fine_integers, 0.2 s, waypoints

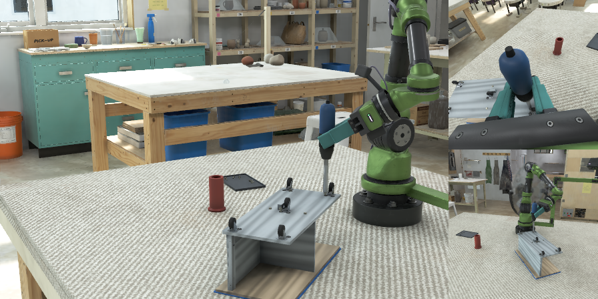R 268 100 250, 57 -63 -52, -74 -67 -1, 32. Camera 1087 1149 540, -46 -85 -23, -88 48 -2
26848,9952,24982,22329,-9993,12541,3249

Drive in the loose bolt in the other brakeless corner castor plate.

27018,10060,24864,22323,-9969,12481,2264
